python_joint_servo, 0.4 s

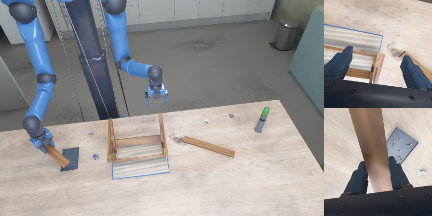R joints 3 7 90 -1 -99 -47, 471 -237 918, -5 -1 -100, -69 72 3, 41. L joints 33 -8 124 0 -115 -34, 319 374 1011, 0 0 -100, 0 100 0, 94. Torso joints 832. Base. Camera 1297 305 2051, -67 7 -74, 13 99 -3
right.servo_j([0.047, 0.125, 1.564, -0.013, -1.732, -0.813])
right.gripper.move(0.041)
left.servo_j([0.582, -0.147, 2.160, -0.002, -2.009, -0.585])
left.gripper.move(0.094)
torso.move(0.832)
base.move(0.000, 0.000, 0.000)

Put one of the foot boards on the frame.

right.servo_j([-0.144, 0.192, 1.639, 0.000, -1.853, -1.116])
right.gripper.move(0.031)
left.servo_j([0.583, -0.147, 2.160, -0.001, -2.009, -0.586])
